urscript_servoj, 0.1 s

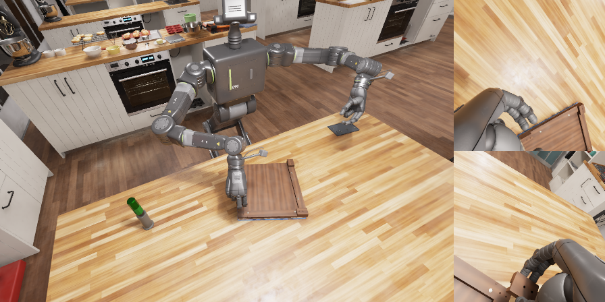R joints 70 45 -73 94 38 -81 74, 578 -266 122, 1 -1 -100, 90 -43 1, 24, tips 15 26 124, 24 65 125, 6 65 125, -10 43 56, -22 41 51. L joints 76 69 -64 97 -74 70 -73, 507 264 281, 11 -93 -34, -36 -36 86, 33, tips 15 -23 124, 24 -71 125, 6 -70 125, -10 -40 66, -22 -40 60. Torso joints 283. Base. Camera 1013 -469 850, -68 25 -69, 41 91 -7
servoj([1.2215, 0.7817, -1.2690, 1.6403, 0.6706, -1.4110, 1.2960]) # right
rq_move(192) # right
set_thumb([0.015, 0.026, 0.124]) # right
set_index([0.024, 0.065, 0.125]) # right
set_middle([0.006, 0.065, 0.125]) # right
set_ring([-0.010, 0.043, 0.056]) # right
set_little([-0.022, 0.041, 0.051]) # right
servoj([1.3351, 1.1969, -1.1085, 1.6889, -1.2853, 1.2237, -1.2745]) # left
rq_move(168) # left
set_thumb([0.015, -0.023, 0.124]) # left
set_index([0.024, -0.071, 0.125]) # left
set_middle([0.006, -0.070, 0.125]) # left
set_ring([-0.010, -0.040, 0.066]) # left
set_little([-0.022, -0.040, 0.060]) # left
set_torso([0.283])
set_base([0.000, 0.000, 0.0000])

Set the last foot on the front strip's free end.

servoj([1.1825, 0.7620, -1.2813, 1.5893, 0.6442, -1.3570, 1.2901]) # right
rq_move(231) # right
set_thumb([0.016, 0.042, 0.119]) # right
set_index([0.023, 0.058, 0.123]) # right
set_middle([0.006, 0.058, 0.123]) # right
set_little([-0.021, 0.041, 0.052]) # right
servoj([1.3355, 1.1963, -1.1088, 1.6885, -1.2862, 1.2242, -1.2738]) # left
set_base([0.000, 0.000, 0.0002])
